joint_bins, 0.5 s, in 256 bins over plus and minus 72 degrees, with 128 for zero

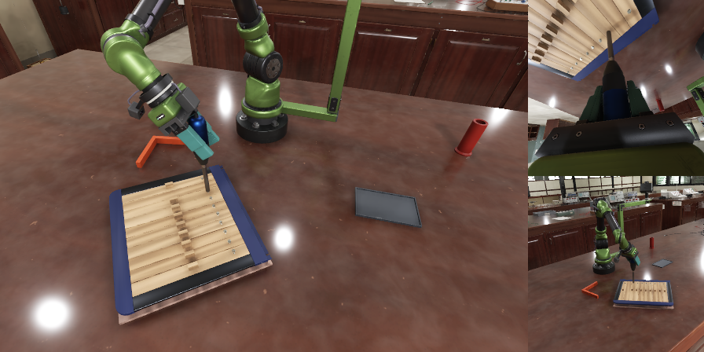R joints 31 20 14 105 1 89 -155, 354 -11 168, -11 57 -82, -98 -17 1, 40. Camera 785 231 508, -72 -20 -66, -29 96 2

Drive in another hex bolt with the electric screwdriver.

128 128 128 128 128 127 128 81
